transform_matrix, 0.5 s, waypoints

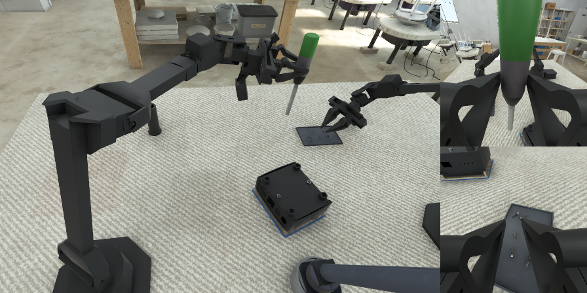R 464 -227 51, -28 77 -58, 94 34 0, 22. L 374 -13 341, -17 -97 -17, -99 17 1, 32. Camera -121 261 625, 67 -13 -73, -14 -99 5
right matrix: -0.196 0.941 -0.276 0.464 0.542 0.338 0.769 -0.227 0.817 0.001 -0.577 0.051; gripper: 0.022
left matrix: -0.021 -0.985 -0.171 0.374 -0.170 0.172 -0.970 -0.013 0.985 0.009 -0.171 0.341; gripper: 0.032

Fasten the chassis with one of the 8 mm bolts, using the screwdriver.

right matrix: -0.234 0.930 -0.285 0.466 0.542 0.368 0.756 -0.228 0.807 0.022 -0.590 0.053
left matrix: -0.020 -0.985 -0.171 0.375 -0.169 0.172 -0.970 -0.017 0.985 0.009 -0.170 0.340; gripper: 0.028
